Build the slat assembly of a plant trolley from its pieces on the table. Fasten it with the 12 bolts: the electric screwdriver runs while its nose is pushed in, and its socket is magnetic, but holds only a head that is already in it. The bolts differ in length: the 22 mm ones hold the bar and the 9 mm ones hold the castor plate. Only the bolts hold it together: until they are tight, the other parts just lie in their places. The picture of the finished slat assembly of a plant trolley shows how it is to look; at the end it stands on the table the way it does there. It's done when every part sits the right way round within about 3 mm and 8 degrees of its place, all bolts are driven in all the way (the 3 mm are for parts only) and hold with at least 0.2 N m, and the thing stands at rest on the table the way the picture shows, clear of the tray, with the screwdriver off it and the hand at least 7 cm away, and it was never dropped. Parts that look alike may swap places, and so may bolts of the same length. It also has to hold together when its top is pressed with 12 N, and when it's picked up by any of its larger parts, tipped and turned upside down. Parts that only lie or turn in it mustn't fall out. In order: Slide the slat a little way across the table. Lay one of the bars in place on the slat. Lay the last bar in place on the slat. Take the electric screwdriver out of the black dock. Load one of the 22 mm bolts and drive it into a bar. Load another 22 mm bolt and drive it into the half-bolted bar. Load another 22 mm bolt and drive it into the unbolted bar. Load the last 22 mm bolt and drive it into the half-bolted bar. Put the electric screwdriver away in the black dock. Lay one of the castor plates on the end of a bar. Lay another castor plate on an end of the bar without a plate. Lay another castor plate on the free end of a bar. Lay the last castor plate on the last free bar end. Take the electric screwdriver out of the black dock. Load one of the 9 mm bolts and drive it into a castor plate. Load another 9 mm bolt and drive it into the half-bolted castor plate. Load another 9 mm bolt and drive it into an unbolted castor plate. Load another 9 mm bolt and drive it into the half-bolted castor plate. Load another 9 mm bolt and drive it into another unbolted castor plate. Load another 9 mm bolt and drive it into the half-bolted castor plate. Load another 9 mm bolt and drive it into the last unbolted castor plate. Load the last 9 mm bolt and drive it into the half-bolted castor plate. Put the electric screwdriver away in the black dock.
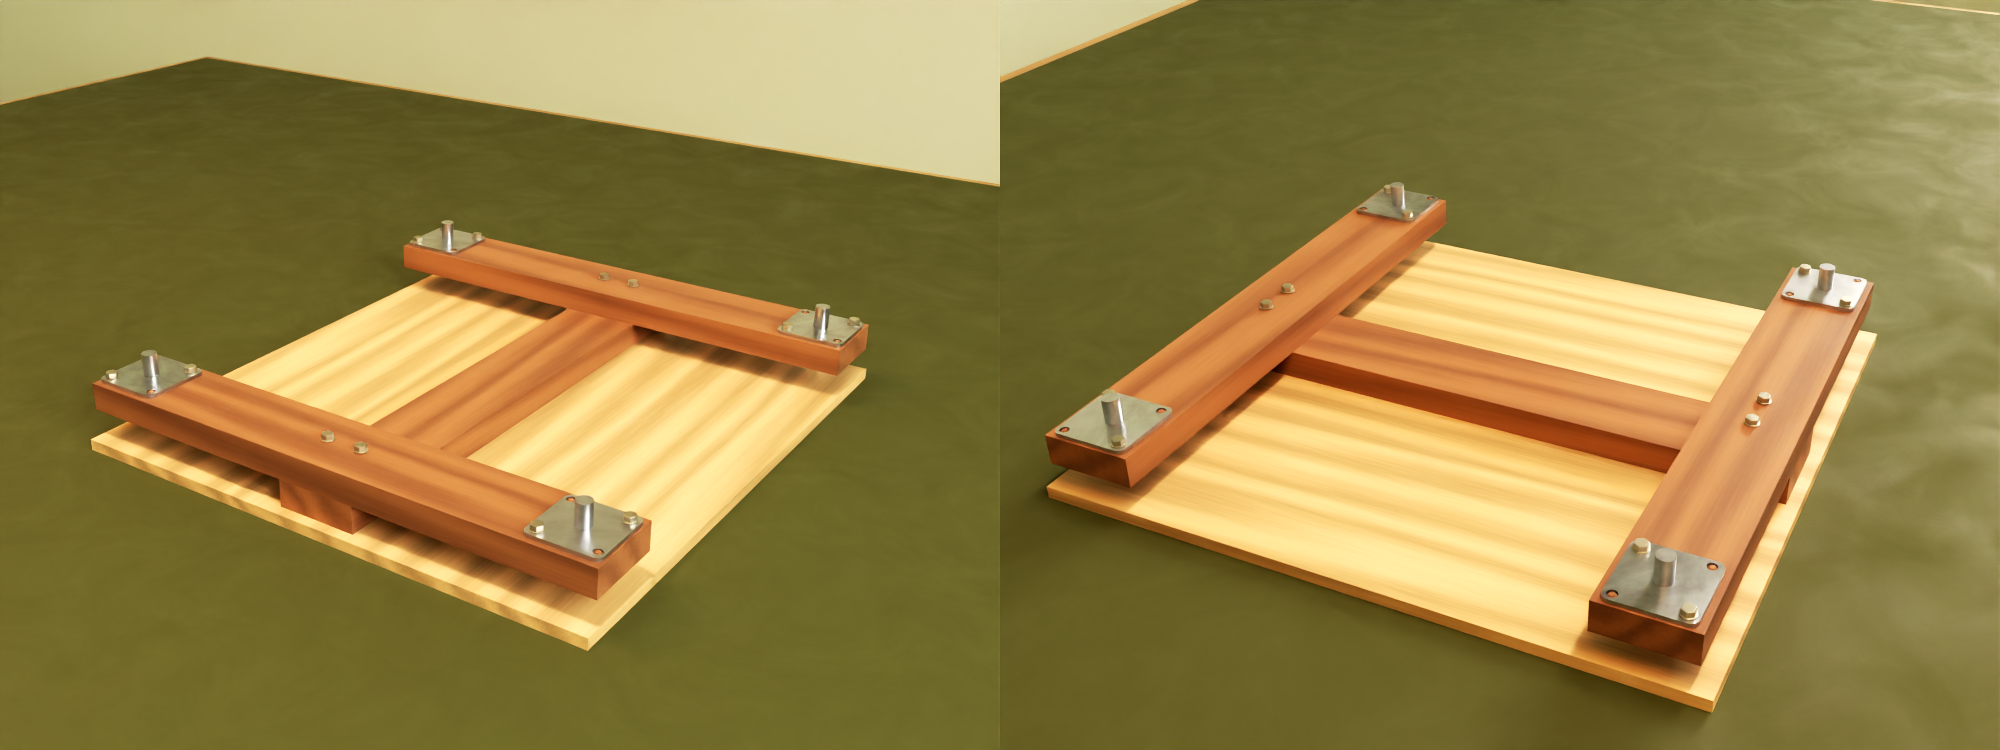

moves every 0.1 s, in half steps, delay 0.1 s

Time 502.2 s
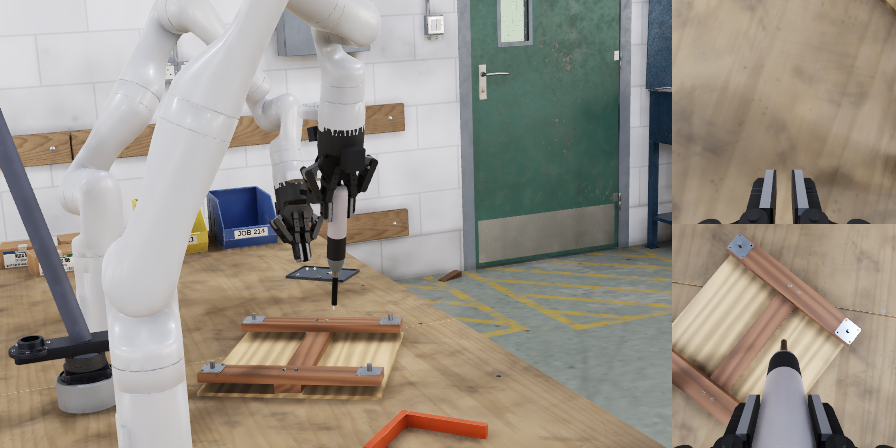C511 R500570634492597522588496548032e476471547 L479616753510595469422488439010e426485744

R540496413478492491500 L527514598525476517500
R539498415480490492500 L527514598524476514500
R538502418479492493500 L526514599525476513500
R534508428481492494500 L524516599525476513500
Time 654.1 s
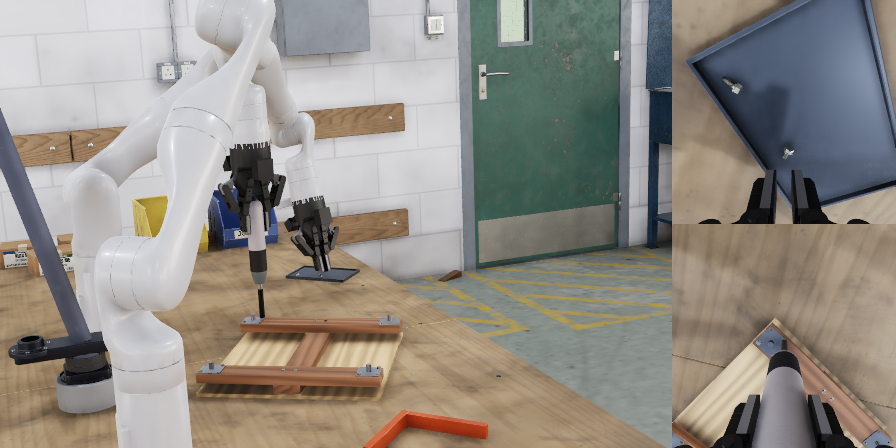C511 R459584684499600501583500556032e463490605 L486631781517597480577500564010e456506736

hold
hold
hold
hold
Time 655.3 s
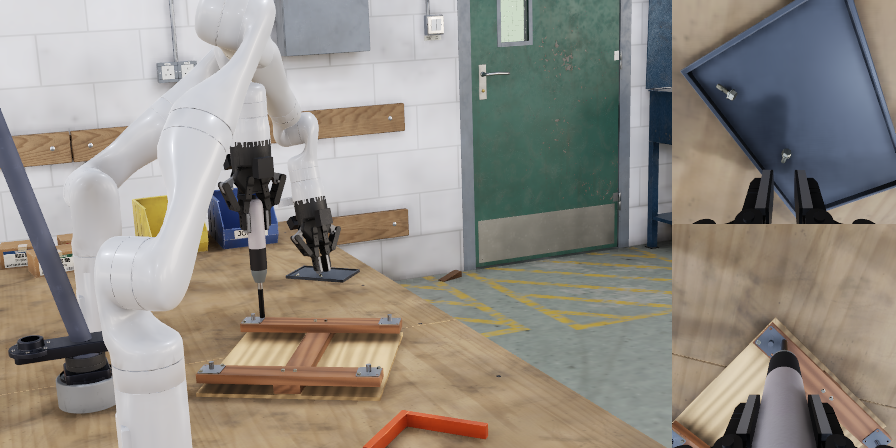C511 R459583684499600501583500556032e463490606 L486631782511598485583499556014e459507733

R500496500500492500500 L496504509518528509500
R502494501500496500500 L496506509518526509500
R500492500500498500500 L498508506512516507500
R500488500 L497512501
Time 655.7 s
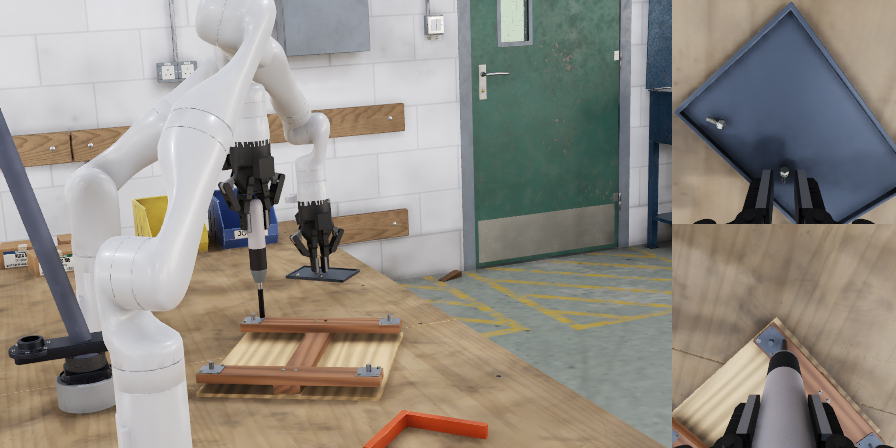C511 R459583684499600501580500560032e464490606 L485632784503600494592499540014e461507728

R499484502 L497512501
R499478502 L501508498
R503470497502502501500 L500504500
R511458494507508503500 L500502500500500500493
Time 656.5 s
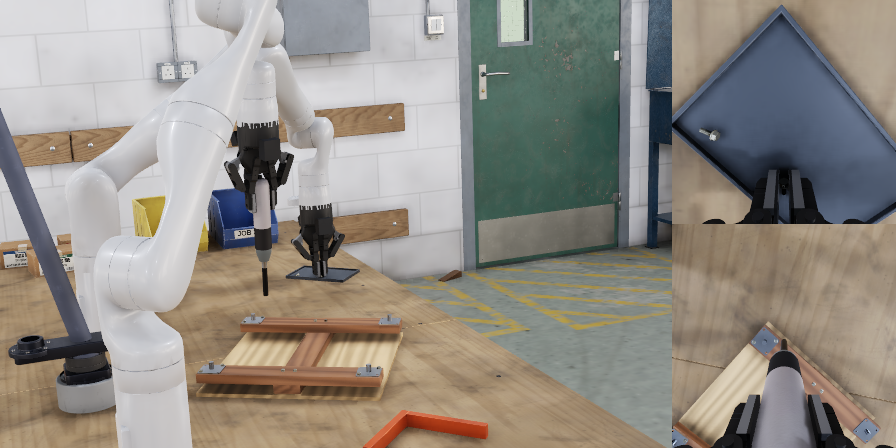C511 R464573682495599513587498549032e466482593 L485634784502600496593500538006e462508727

R547478476529536523500
R547478476529536525500
R545478480527532524500 L502500505
R543482481524530525500 L504498512
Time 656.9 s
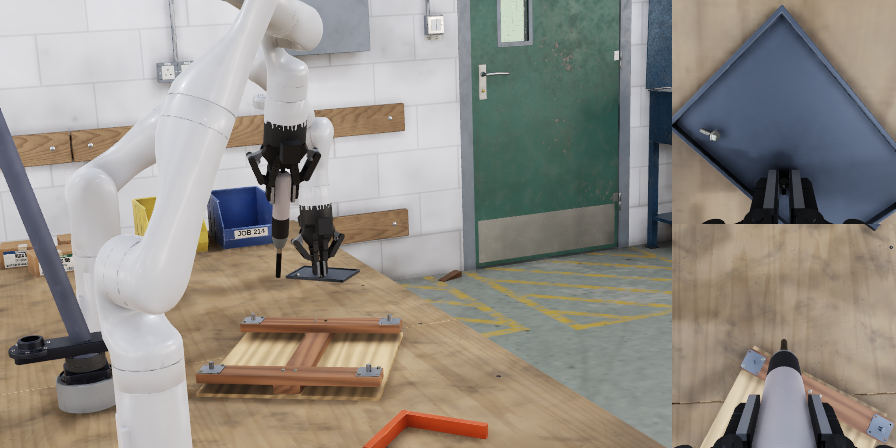C511 R475568676486591540597505522032e471473569 L485634785502600496593500538007e462508727

R535486484521524522500
R527488487515518517500 L500500506500500500508
R514492493509510510500
hold
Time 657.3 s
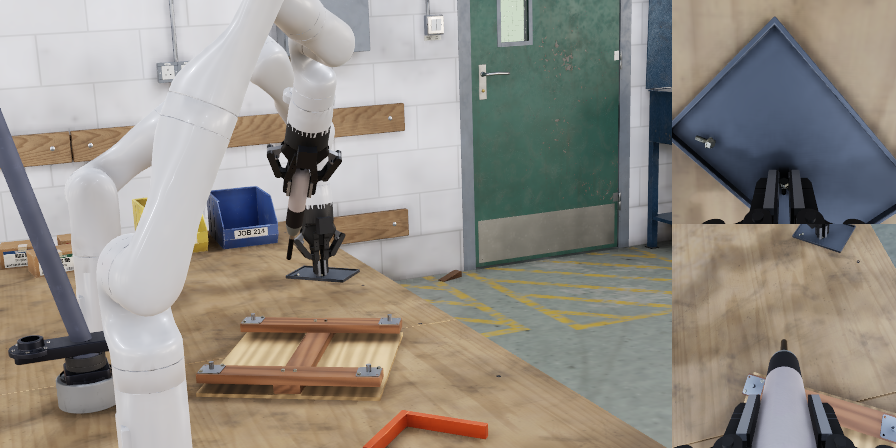C511 R482565673481582554598517508032e474472559 L485634786501600496593500538013e462509728

hold
hold
hold
L501498498
L502492494
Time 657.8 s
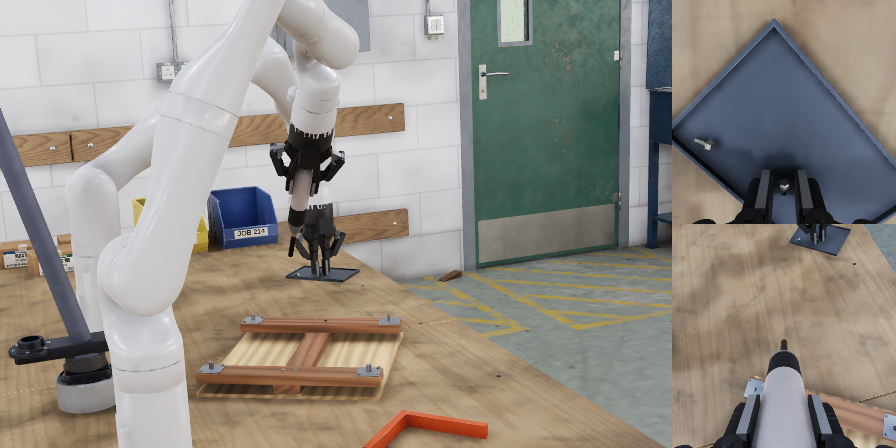C511 R482565673481581555598518507032e475472559 L485634786501600496593500538015e462509728

L505486489
L505484487
L505488487
L504492491
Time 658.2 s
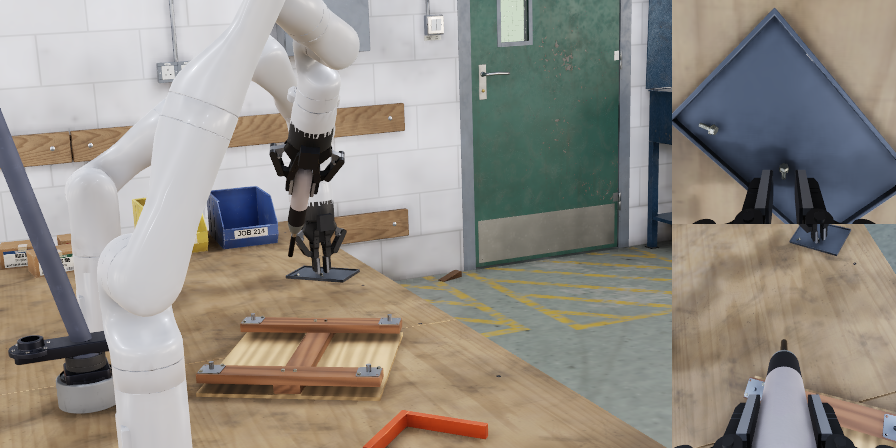C511 R482565673481581555598518507032e475472559 L486632784502600496593500538015e462507726

hold
hold
hold
hold
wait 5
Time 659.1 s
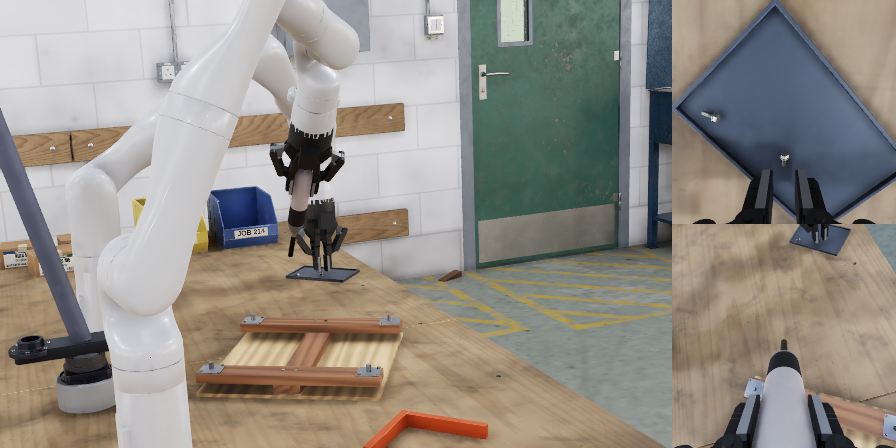C511 R482565673481581555598518507032e475472559 L486631783501600496593500538015e462507725

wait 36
L500502500500502500496
L500508500
L500512500500502500500
L500514500500502500506
L500512500
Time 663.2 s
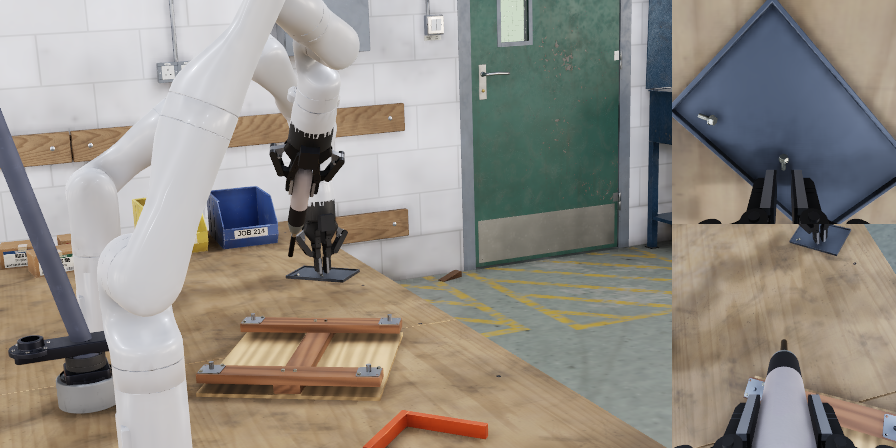C511 R482565673481581555598518507032e475472559 L487632783501600496593500537011e462507726

L499510497
L501506498
L501504498
L501504498500500500490
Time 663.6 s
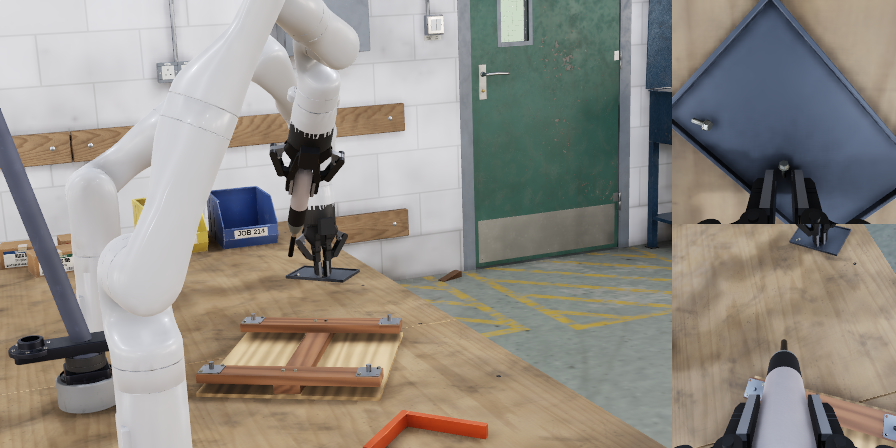C511 R482565673481581555598518507032e475472559 L487634783501600496593500536011e462508726

hold
L498502499
hold
hold
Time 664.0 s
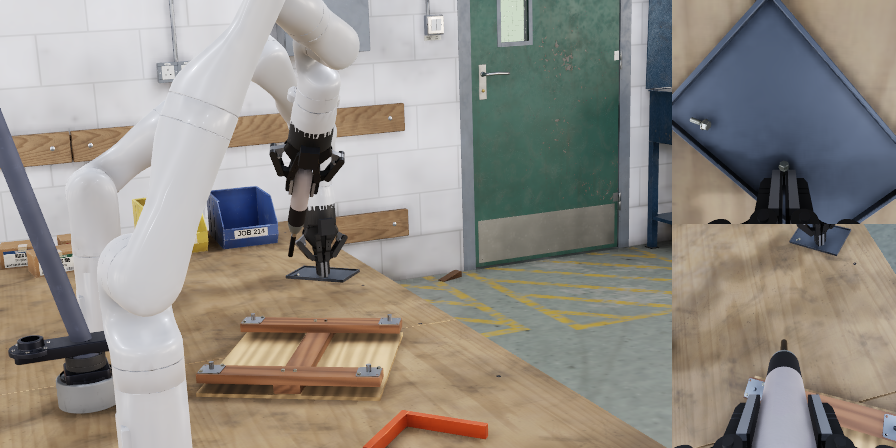C511 R482565673481581555598518507032e475472559 L487634783502600497593500536002e462508726

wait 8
L500498500
L500480500500502500500
L500458496498506499500e488478487
L498442484496522498500
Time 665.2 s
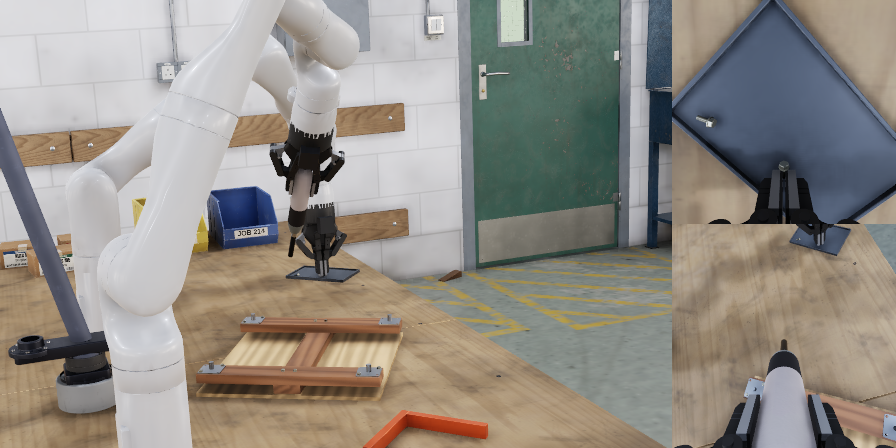C511 R482565673481581555598518507032e475472559 L486630783502600496594500534002e461506725

L491448468493540497500
L491464459490548494500
L488480461490552494500
L487490458490552492500
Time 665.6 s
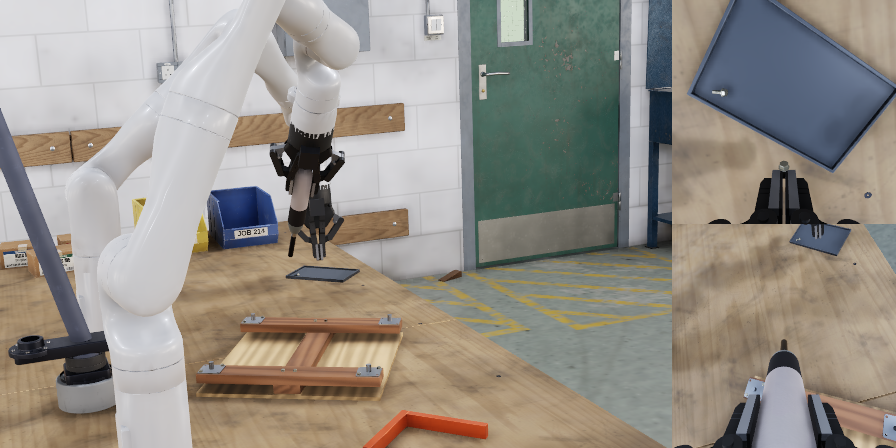C511 R482565673481581555598518507032e475472559 L485622776503599490600498506002e456499724

L487490458489552489500
L486492460489552489500
L487492458490552487500
L489490459490550487500
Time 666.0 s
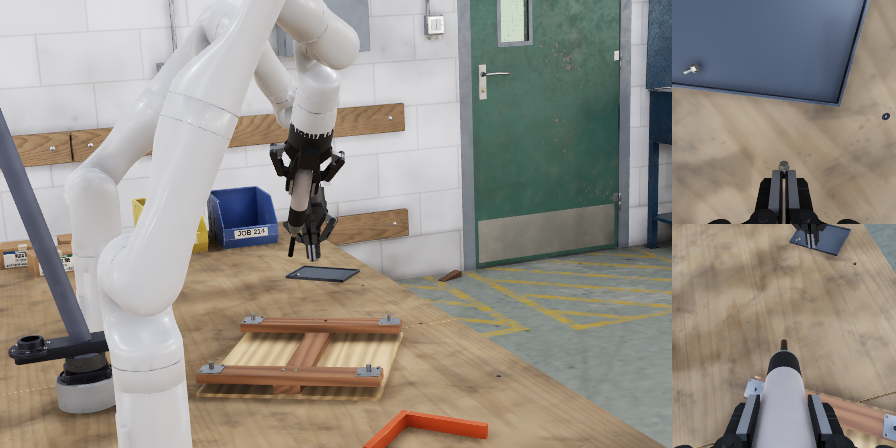C511 R482565673481581555598518507032e475472559 L482620767505598482594489467002e449493727

L486492460491550485500
L489492459492552484500
L487492458492550484500e475484509
L487490458492550484500
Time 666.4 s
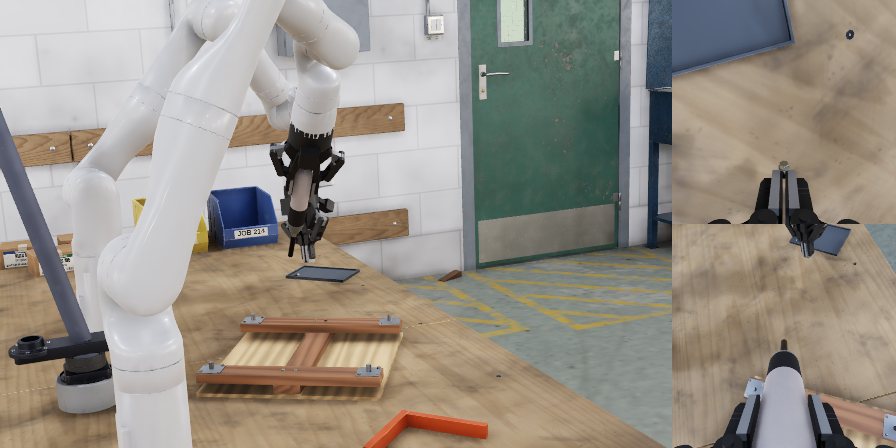C511 R482565673481581555598518507032e475472559 L480618757507596472569475432002e441488731

L487492458492550482500
L487492458493550480500
L488492456493548480500
L489490459494548478500
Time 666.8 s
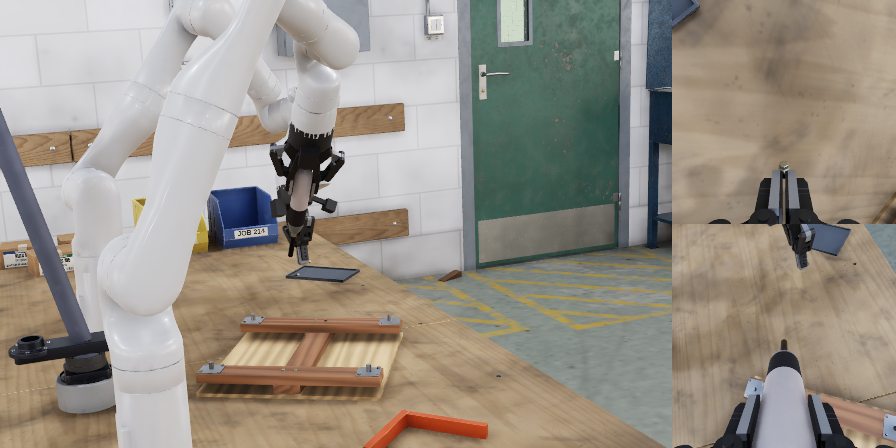C511 R482565673481581555598518507032e475472559 L477617749509593466540465415002e436486733

L489492459492548477500
L489490459492548477500
L487490458493548475500
L487492458494548474500
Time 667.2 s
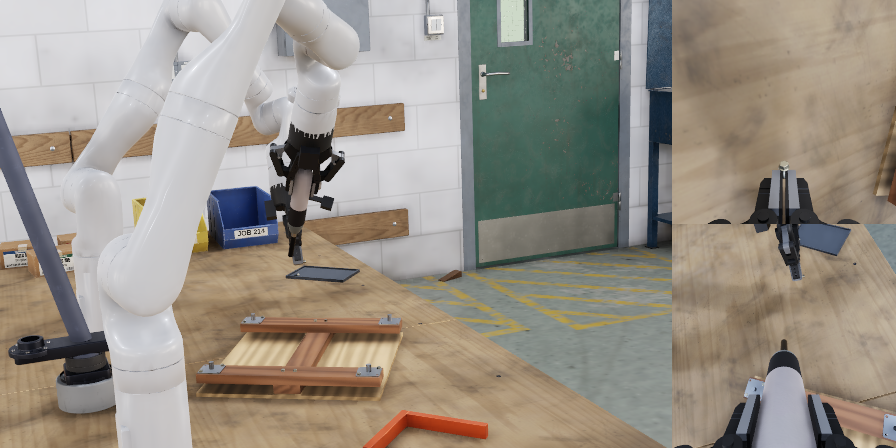C511 R482565673481581555598518507032e475472559 L475614738511589457495457410002e429483737

L488492461494546474500
L489492459494546472500e467496528
L486492460494544472500
L486492460495544470500
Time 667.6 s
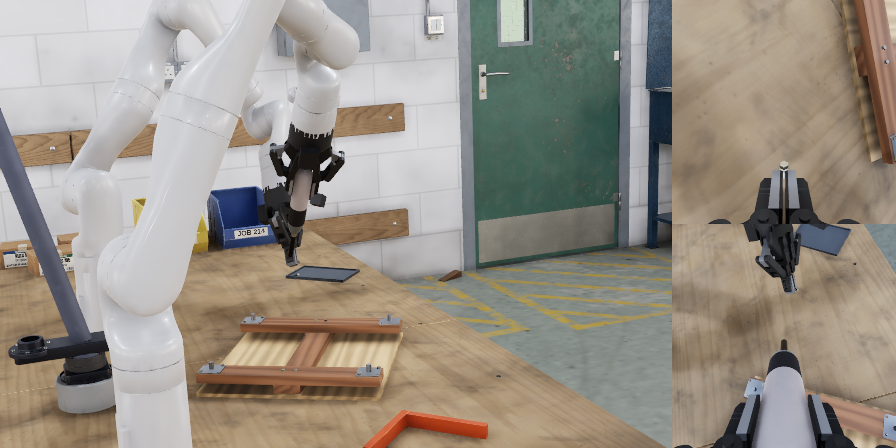C511 R482565673481581555598518507032e475472559 L472613729513585449456459420002e422482742

L487490458493544469500e469502528
L487492458494544467500e460506540
L489494459496542468500e461510542
L490498451496540468500
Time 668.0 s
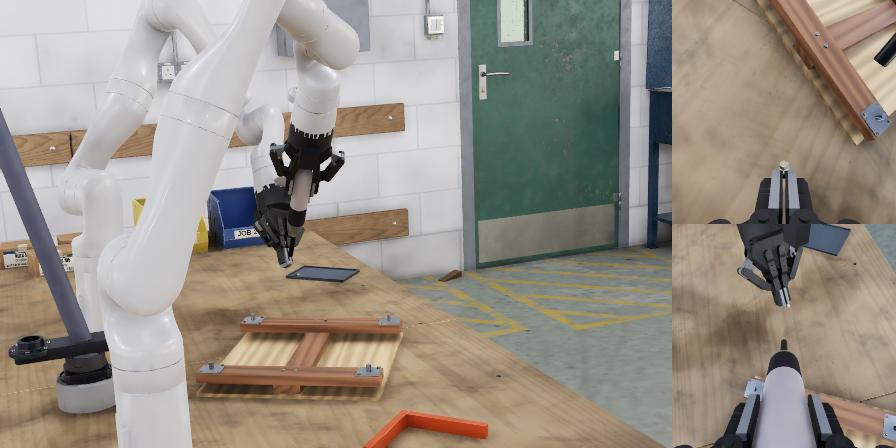C511 R482565673481581555598518507032e475472559 L469611721514581443427469438002e417482747

L494504446497536471500
L499514450497522481500
L506518464497508492500
L507514479499502497500
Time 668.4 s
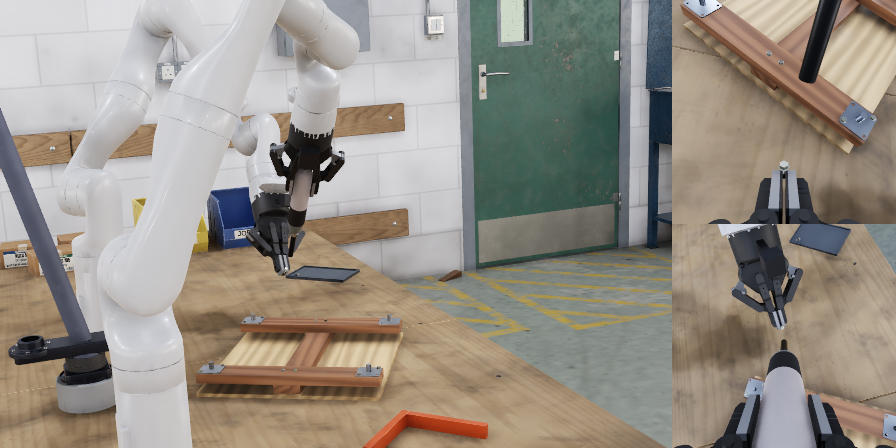C511 R482565673481581555598518507032e475472559 L469613710516577438412483456002e414486754

L501504492
hold
L499500502500500500500
hold
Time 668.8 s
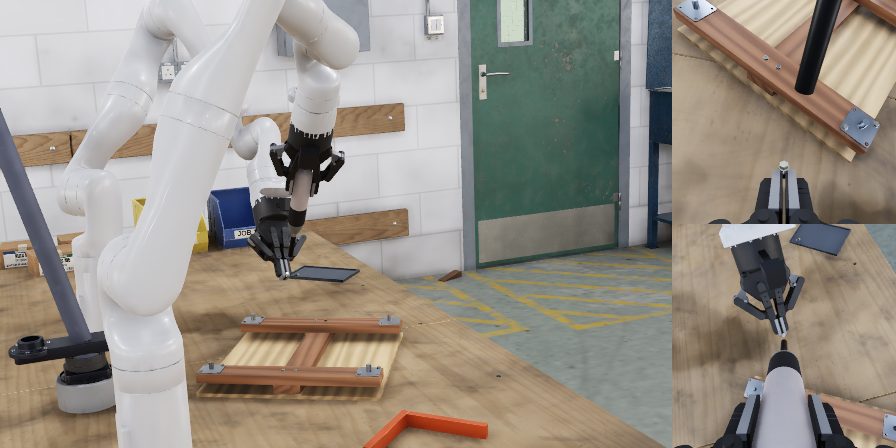C511 R482565673481581555598518507032e475472559 L469614708516577438411483457002e415486754

L502500501
hold
hold
hold
hold
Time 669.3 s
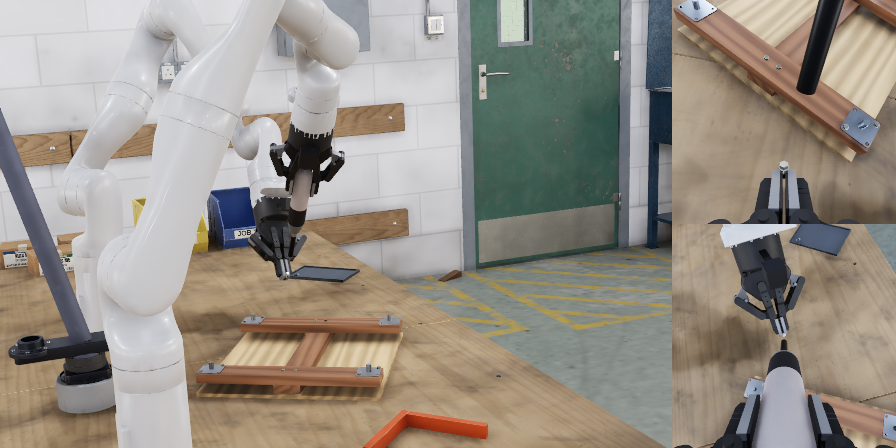C511 R482565673481581555598518507032e475472559 L469614708516577438411483457002e415486754

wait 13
R498508506
R494520515
R492530518
R494526519
R493522517
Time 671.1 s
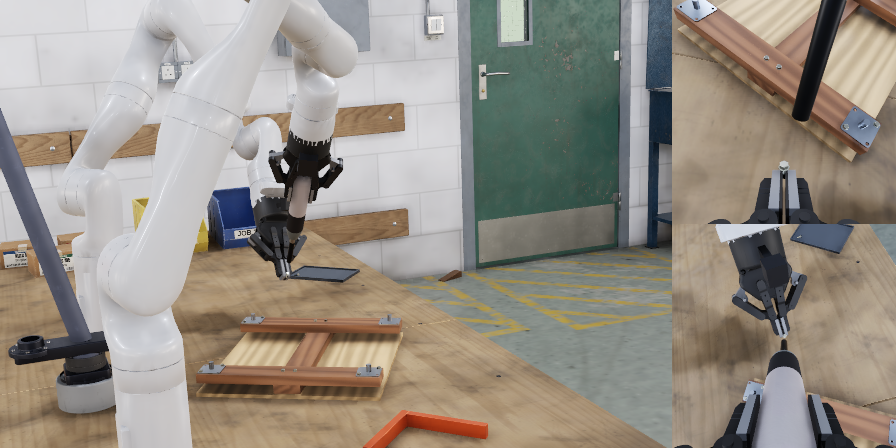C511 R481569675481582555598518507032e476474562 L469614708516577438411483457002e415486754

R494518515
R498512510
R498508506
R499504502 L500498500
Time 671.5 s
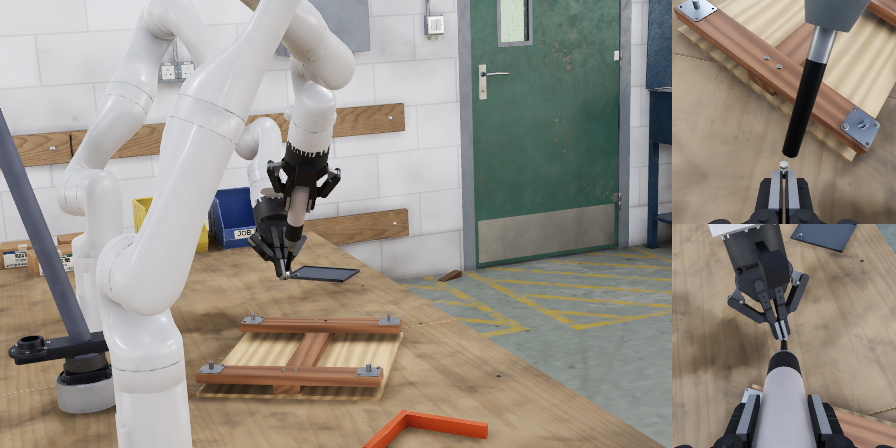C511 R480574679481581555598518507032e478475566 L469614708516577438411483457002e415486754

R497500501
hold
hold
hold
hold
